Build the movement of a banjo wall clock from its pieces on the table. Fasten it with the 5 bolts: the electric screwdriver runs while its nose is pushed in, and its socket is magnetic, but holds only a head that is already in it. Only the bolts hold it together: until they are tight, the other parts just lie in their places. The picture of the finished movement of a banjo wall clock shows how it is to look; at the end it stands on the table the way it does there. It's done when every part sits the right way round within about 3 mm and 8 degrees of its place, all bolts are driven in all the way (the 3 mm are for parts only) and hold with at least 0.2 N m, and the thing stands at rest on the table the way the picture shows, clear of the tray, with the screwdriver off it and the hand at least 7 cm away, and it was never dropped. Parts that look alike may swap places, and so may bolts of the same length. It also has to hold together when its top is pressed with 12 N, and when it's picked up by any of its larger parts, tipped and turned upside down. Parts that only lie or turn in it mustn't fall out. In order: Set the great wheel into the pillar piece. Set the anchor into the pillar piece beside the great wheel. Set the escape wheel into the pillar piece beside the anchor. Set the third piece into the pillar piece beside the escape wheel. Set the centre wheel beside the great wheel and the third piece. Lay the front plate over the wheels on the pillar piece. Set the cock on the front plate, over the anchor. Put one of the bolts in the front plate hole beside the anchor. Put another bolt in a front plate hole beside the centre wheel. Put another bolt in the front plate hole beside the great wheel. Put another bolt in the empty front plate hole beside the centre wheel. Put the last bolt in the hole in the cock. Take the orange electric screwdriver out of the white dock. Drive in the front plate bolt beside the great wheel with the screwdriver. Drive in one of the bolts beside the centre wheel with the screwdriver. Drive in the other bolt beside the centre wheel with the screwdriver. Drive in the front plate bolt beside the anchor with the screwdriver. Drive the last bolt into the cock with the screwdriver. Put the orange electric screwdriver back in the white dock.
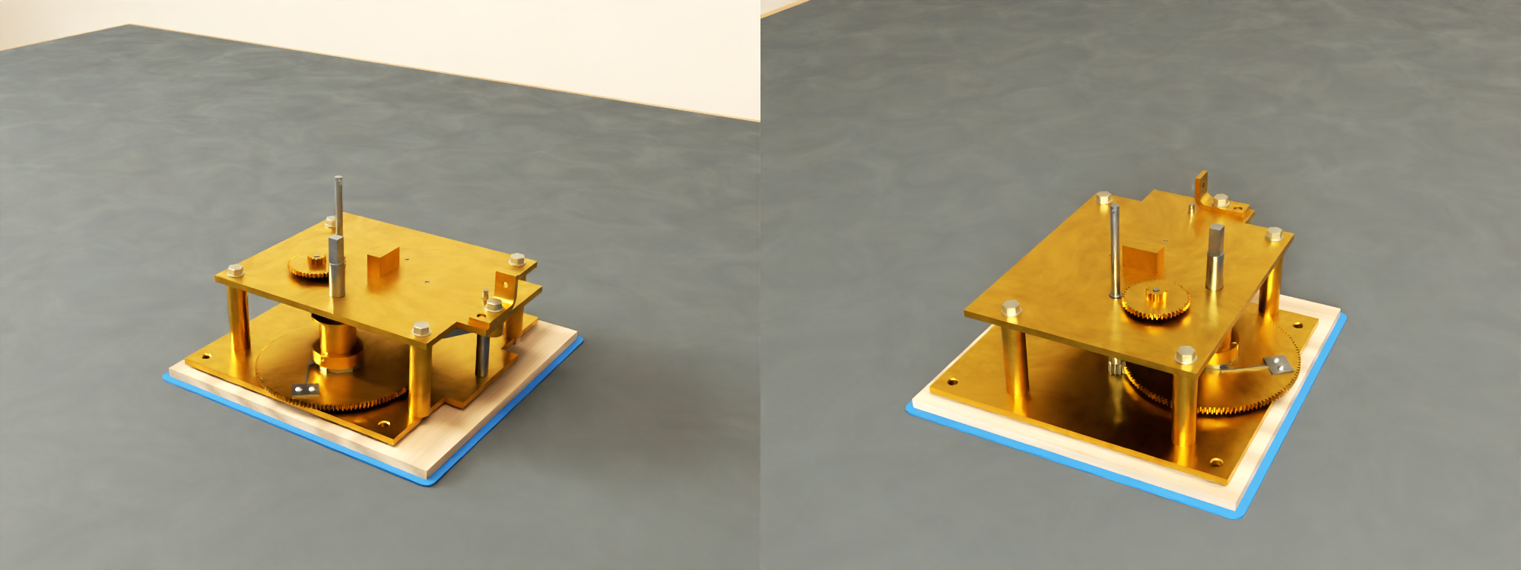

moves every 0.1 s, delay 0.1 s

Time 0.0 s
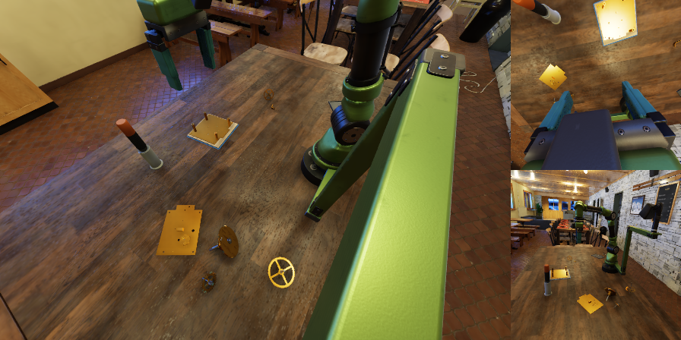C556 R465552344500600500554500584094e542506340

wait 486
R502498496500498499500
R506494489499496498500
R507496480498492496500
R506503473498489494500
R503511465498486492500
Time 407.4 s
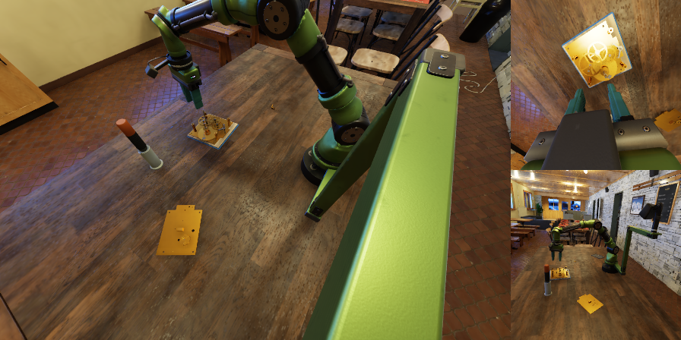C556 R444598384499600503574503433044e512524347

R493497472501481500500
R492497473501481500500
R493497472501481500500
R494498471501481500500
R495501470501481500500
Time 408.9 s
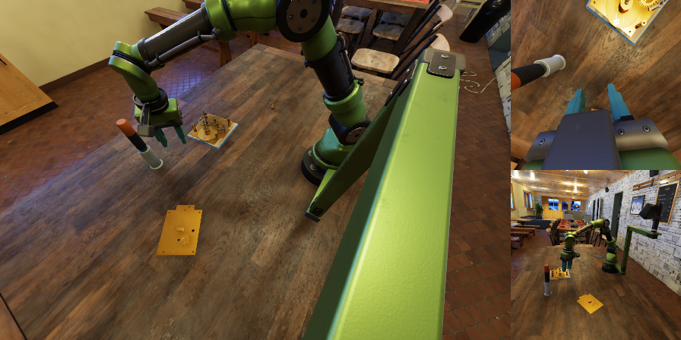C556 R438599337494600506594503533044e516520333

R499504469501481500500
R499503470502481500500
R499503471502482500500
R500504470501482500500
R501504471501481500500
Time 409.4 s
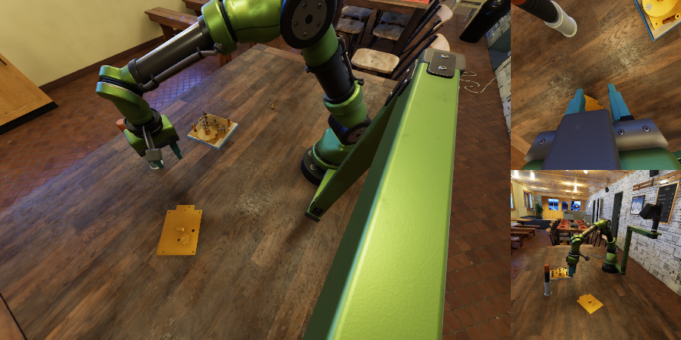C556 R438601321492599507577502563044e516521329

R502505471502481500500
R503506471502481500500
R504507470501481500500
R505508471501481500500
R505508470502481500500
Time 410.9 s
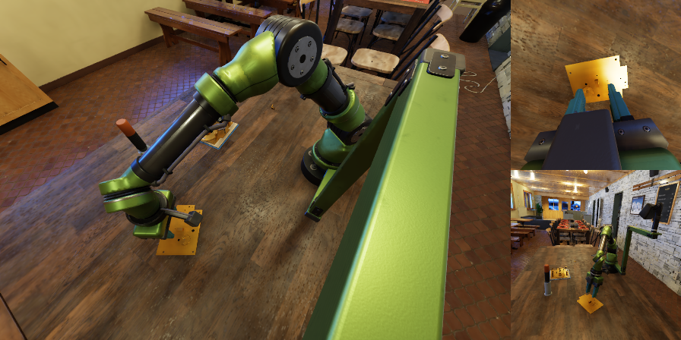C556 R443618280486599505499495600044e510529316

hold
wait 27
R499502500500500500490
R498509501
R497517502500501500475
R497523502
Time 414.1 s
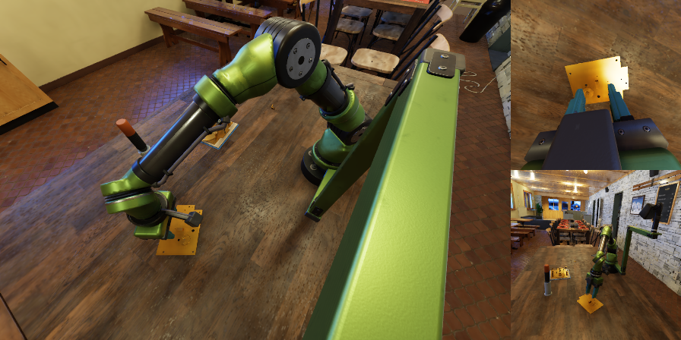C556 R443620280486599505499495600044e510530316

R497525502
R497521501
R498514501
R499507500
R500504500
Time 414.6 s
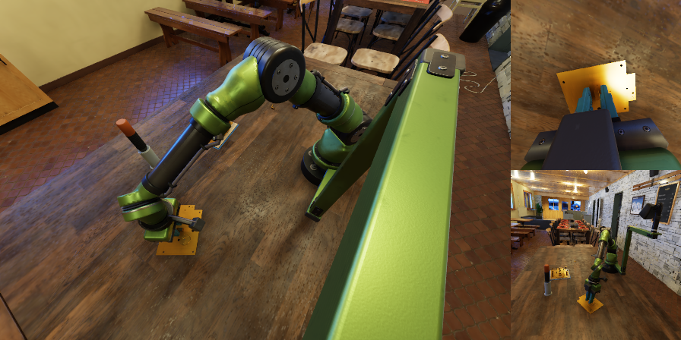C556 R441630281486599505500495600019e506535315

hold
R500502500
hold
R500502500
hold
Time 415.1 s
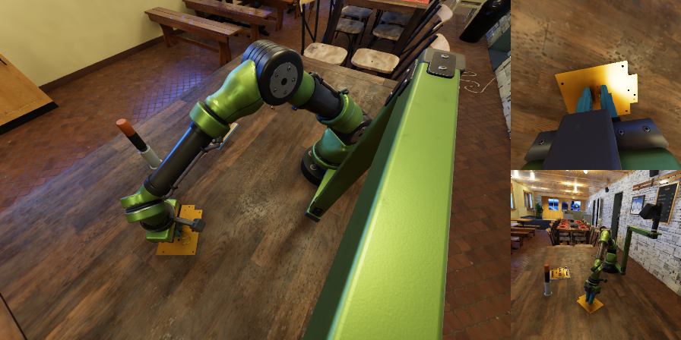C556 R441632281486599505500495600019e505536315

R500502499
R500501499500500500481
R500500500
hold
hold
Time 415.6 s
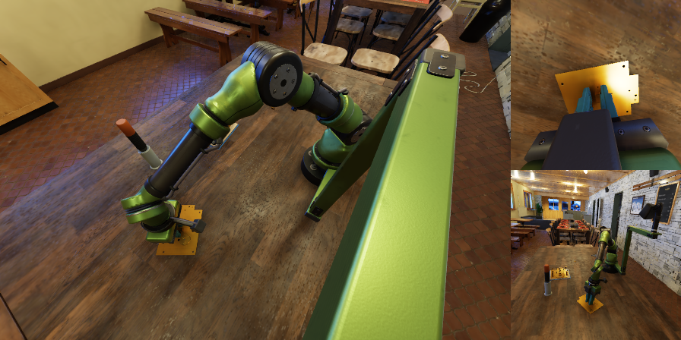C556 R441632281486599505500495600019e505536314

hold
hold
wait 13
R500496500
R500488501
R499476506500502501500
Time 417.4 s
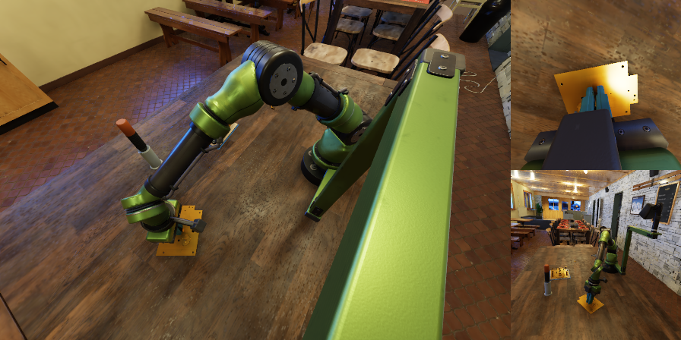C556 R441632281486599505500495600008e505536314

R498464512500505501500
R497462521499510500500
R496468531499514500500
R495476537499517500500
R494481538499519500500
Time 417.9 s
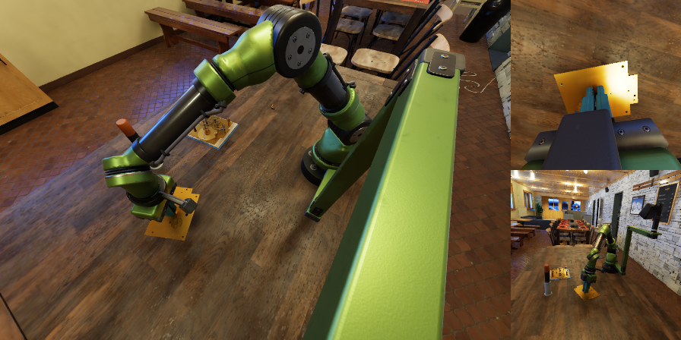C556 R440617290486599506513496599008e510528320

R494485538500519500500
R495488536500518500500
R496489535499518501500
R498489536499519501500
R499490536500519500500
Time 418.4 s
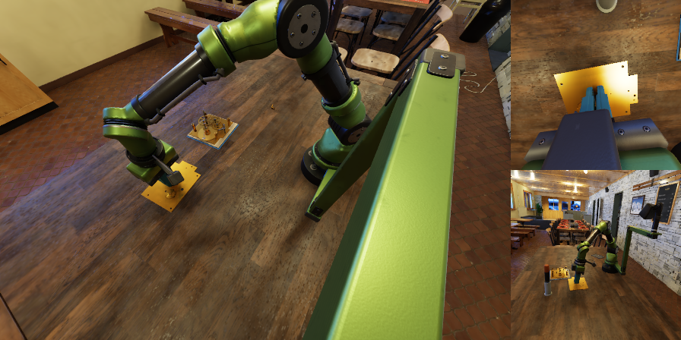C556 R437609312488599509549498587008e513523327

R501491535500518500500
R502492535500518501500
R503494536499519501500
R502494536499519501500
R503494537500518500500
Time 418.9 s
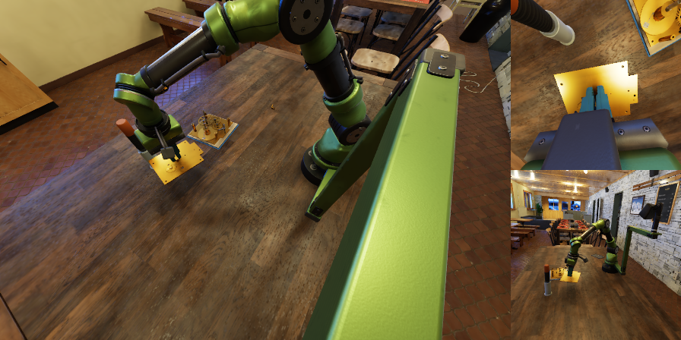C556 R438605331490599511576500564008e515520332

R505494536500518500500
R505495534500519501500
R506496533500519501500
R507496532499518501500
R508497534499518501500
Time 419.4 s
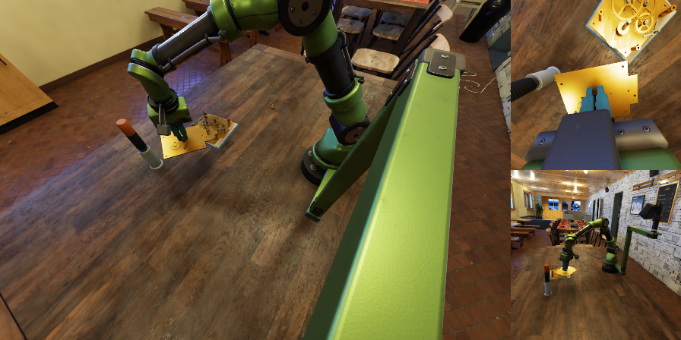C556 R440603348493599514593501538008e517519336

R507499534500518501500
R507499534500518501500
R508499533500518501500
R510499533500519500500
R512499532500519500500
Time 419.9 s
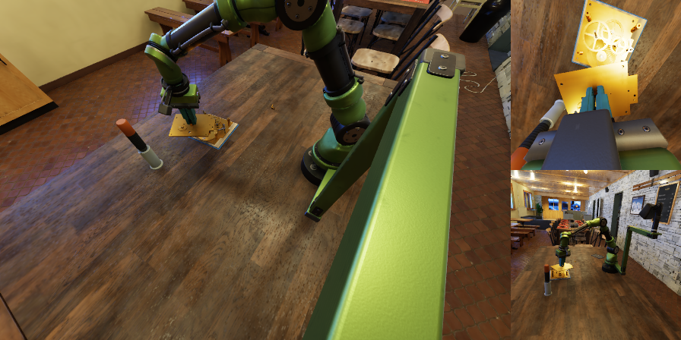C556 R444603366496599515600504504008e517519341

R513499532500518501500
R513500532500518502500
R513501531500518501500
R513502526500516501500
R511504521500513501500
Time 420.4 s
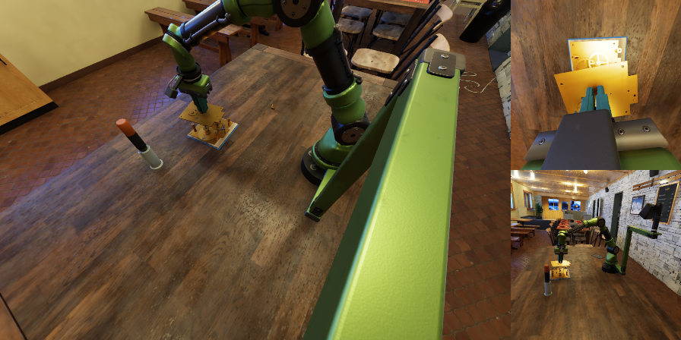C556 R452604385500599515594505467008e518519345

R508504514500509500500
R505503509500506500500
R502501504
hold
hold
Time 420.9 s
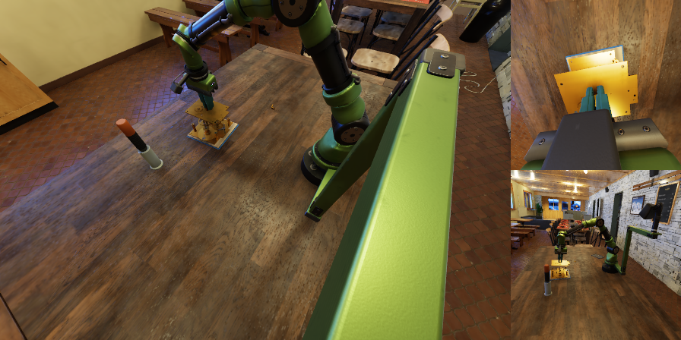C556 R455606390501599515589506455008e517519347

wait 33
R500499500
hold
R500500500
R500500501
hold
R499499501
hold
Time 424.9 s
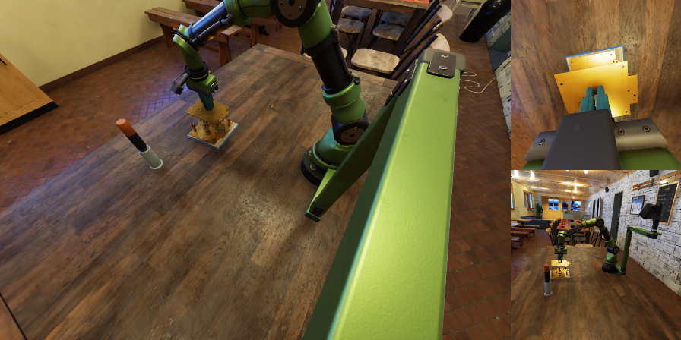C556 R455606391501599515589506456008e517519347

hold
R500499500
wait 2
R500499500500501499500
hold
R500499500500500500500
hold
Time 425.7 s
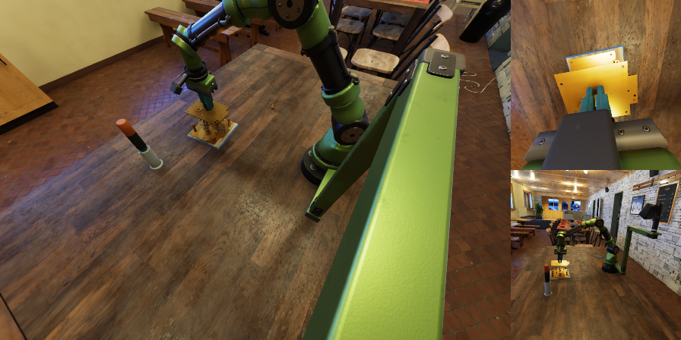C556 R454607391501599515589506455008e516520348

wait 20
R500499499
R500501499
R500503500
R500504500
R500503500
R500503500
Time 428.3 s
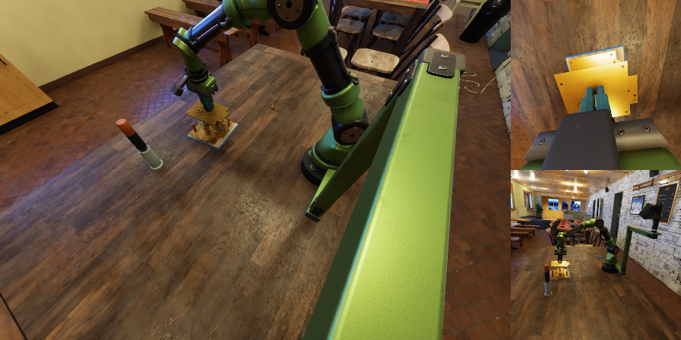C556 R454608391501599515589506455008e516520348

hold
R500500500
R500500500
R500501500
R500501500
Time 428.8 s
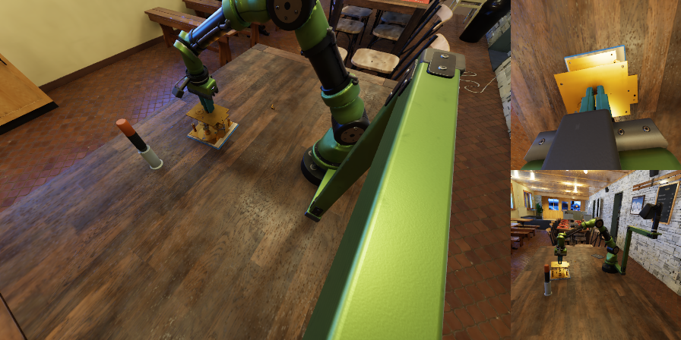C556 R454610391501599515589506455008e516521348

hold
hold
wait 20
R500500500
R500501500
R500501499
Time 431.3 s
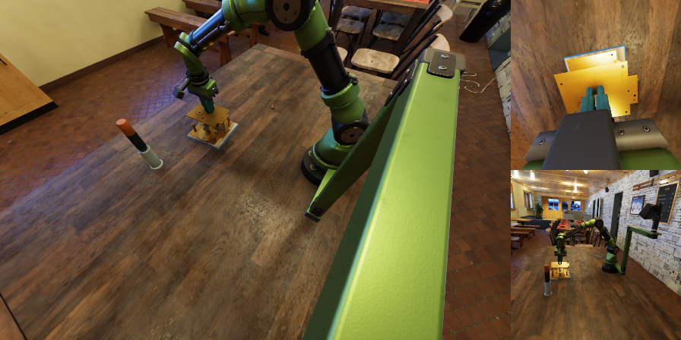C556 R454610391501599515589506455008e515521348

R500501499
R500501500
R500501500
R500501500
R500502500
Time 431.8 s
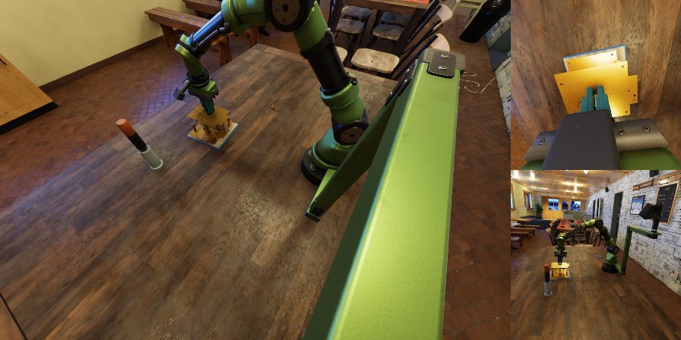C556 R454612391501599515589506455008e515521348

R500502500
hold
R501501499
R501502500
R500501500
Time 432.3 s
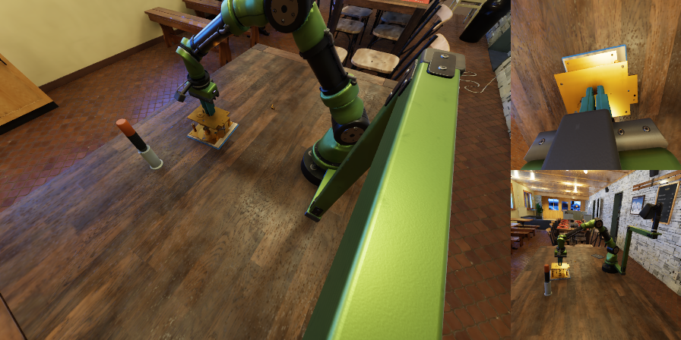C556 R454613391501599515589506455008e515521348

R500501500
R500501500
R500501500
R500501500
R500501500
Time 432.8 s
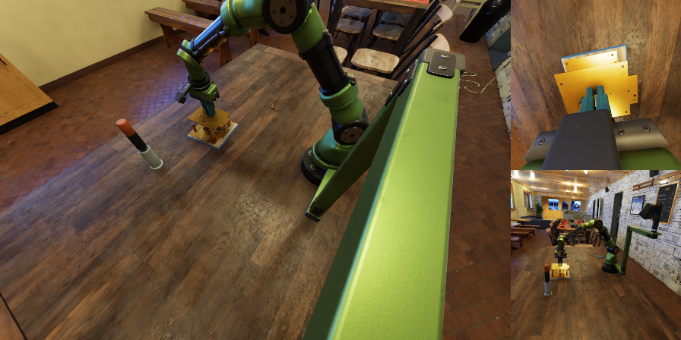C556 R454614391501599515589506455008e514522348

R500501500
hold
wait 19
R500500500
R500502500
R500503500
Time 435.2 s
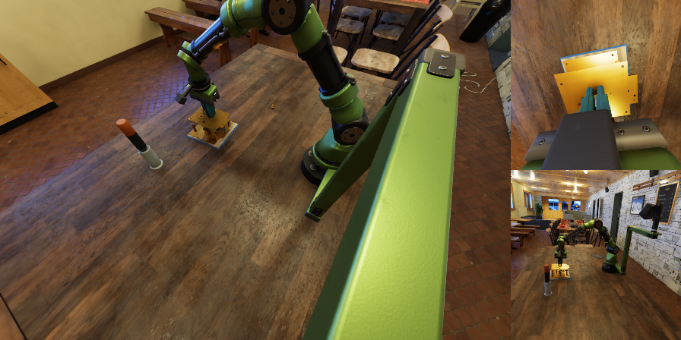C556 R454615391501599515589506455008e514522348

R500502500
R500501500
R500501500
R500502500
hold
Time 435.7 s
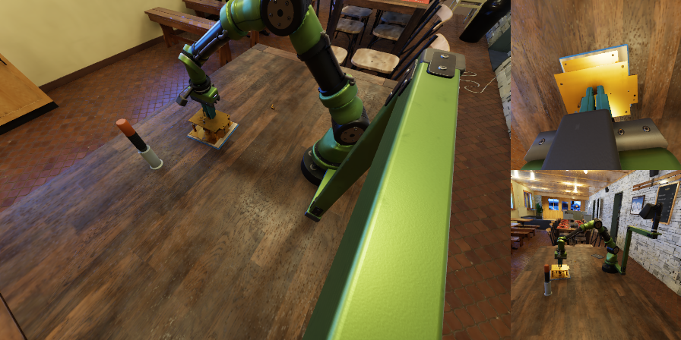C556 R454617391501599515589506455008e513523348

R500501500
R500501500
hold
hold
hold
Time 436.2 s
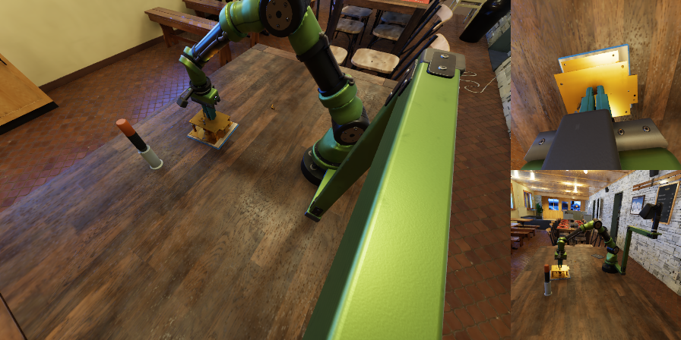C556 R454618391501599515589506455008e513523349

hold
Re498501495
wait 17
R500499499
R500500499
R500500498
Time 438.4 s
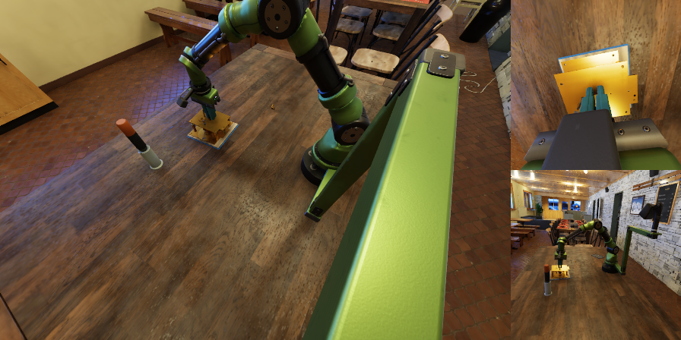C556 R454618391501599515589506455008e512524347

R500500497500501500500
R501500497
hold
R500499499499500500500
hold
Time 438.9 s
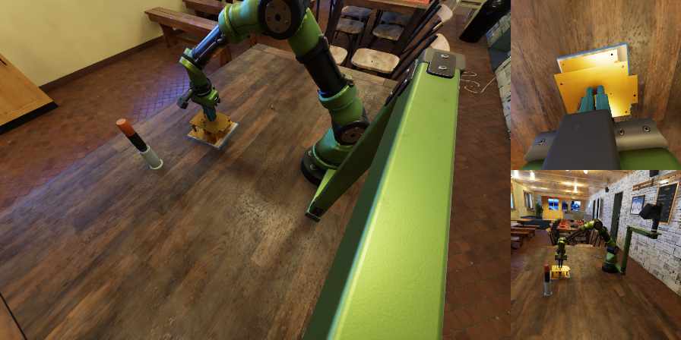C556 R455619390501599516589506454008e512523347

hold
hold
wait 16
R500499499
R500501499
R500503500
